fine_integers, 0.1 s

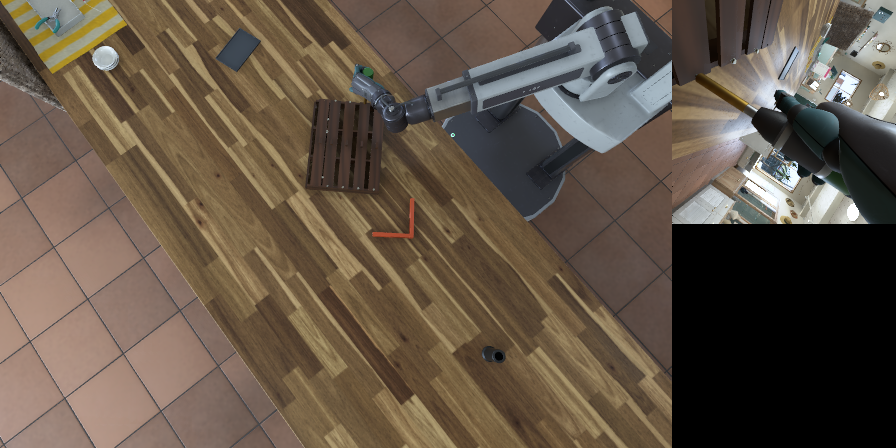R 474 -434 164, -72 -63 -28, 68 -73 -12, 0, tips 65 96 78, 21 43 87, 5 34 82, -11 34 77, -28 41 73. Base. Camera 1005 122 1434, -11 -17 -98, -79 61 -2
47376,-43398,16362,20649,9199,-16291,0,6474,9648,7827,2117,4268,8731,471,3401,8171,-1124,3366,7740,-2776,4106,7320,0,0,0

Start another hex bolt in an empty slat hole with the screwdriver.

47407,-43235,16497,20556,9141,-16392,0,6489,9550,7944,2126,4039,8098,496,3374,7393,-1137,3372,7185,-2737,4051,7162,-1,-3,0
